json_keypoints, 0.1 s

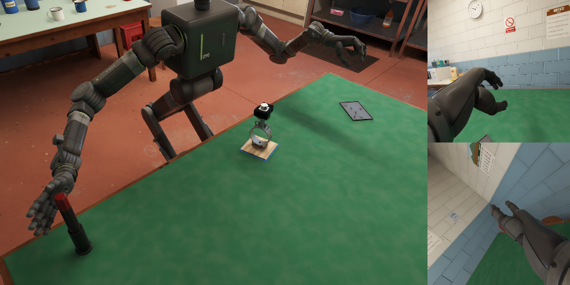R 396 -747 212, 96 26 9, 25 -96 15, 48, tips 68 88 87, 34 146 93, 6 155 101, -23 147 95, -49 124 82. L 526 339 288, 75 -29 -60, -66 -41 -63, 36, tips 15 -21 125, 24 -72 125, 6 -72 125, -10 -40 66, -21 -39 60. Base. Camera 1007 -841 835, -57 52 -64, 67 74 0
{"right": {"points": [280.5, -778.8, 200.4, 387.5, -715.0, 206.4, 404.1, -779.9, 216.7], "thumb": [68.2, 87.7, 86.7], "index": [34.1, 146.3, 92.7], "middle": [5.7, 154.7, 100.8], "ring": [-23.1, 146.7, 95.1], "little": [-49.2, 123.7, 82.0]}, "left": {"points": [436.6, 374.6, 359.3, 507.8, 327.8, 270.4, 544.8, 351.0, 305.4], "thumb": [15.0, -21.4, 124.6], "index": [23.7, -72.1, 125.3], "middle": [6.4, -72.5, 125.5], "ring": [-9.6, -40.2, 66.0], "little": [-21.4, -39.3, 59.6]}, "base": [0.0, 0.0, 0.000]}

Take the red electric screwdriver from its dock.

{"right": {"points": [288.4, -771.2, 200.4, 395.3, -707.2, 206.2, 412.1, -772.5, 216.6], "thumb": [68.1, 87.4, 87.0], "middle": [5.9, 156.8, 97.7], "ring": [-23.3, 148.2, 93.0], "little": [-49.3, 124.3, 82.2]}, "left": {"points": [436.5, 374.6, 359.3, 508.0, 327.8, 270.5, 544.6, 350.9, 305.3], "thumb": [15.0, -21.3, 124.6], "middle": [6.4, -72.7, 125.5], "ring": [-9.6, -40.2, 66.1], "little": [-21.3, -39.3, 59.7]}, "base": [-0.1, -0.1, 0.000]}
